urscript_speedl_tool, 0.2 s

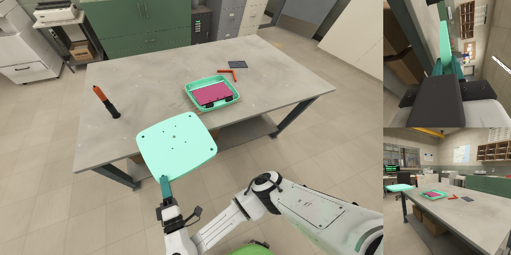R -102 519 107, -33 1 94, 1 -100 1, 22. Base. Head -20 56. Camera 1385, 0 83 56, 100 0 0

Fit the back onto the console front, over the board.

speedl(in_tool([0.002, -0.001, -0.004, 0.00, 0.00, -0.03]), a=5)
rq_move(255)
set_base([0.007, -0.022, 0.00])
set_head([0.00, 0.00])
